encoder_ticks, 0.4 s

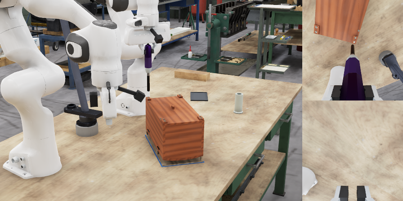R joints -3 -25 -11 149 -6 56 -47, 440 -460 300, 0 0 -100, 61 -79 0, 11. L joints 25 -46 22 149 16 76 -177, 259 105 380, -1 1 -100, -55 -83 0, 28. Camera 1131 -1455 757, -46 83 -32, 88 48 -1
2012,1758,1921,3747,1980,2683,1510,11,2335,1523,2295,3745,2227,2914,36,28

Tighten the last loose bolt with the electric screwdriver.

2012,1758,1921,3747,1980,2683,1510,11,2351,1526,2293,3755,2229,2902,11,0
